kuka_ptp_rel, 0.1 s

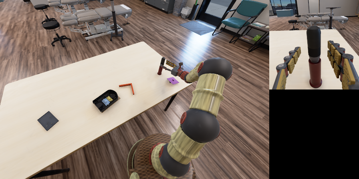R joints 34 28 32 84 110 65 34, 777 -218 157, 89 43 -16, 43 -90 0, 69. Torso joints 71. Base. Camera 51 178 794, 58 -8 -81, -13 -99 0

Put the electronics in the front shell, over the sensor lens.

PTP_REL {A1 0.77, A2 -0.56, A3 0.17, A4 0.66, A5 -0.59, A6 0.50, A7 -0.11}
GRIP(68.4)
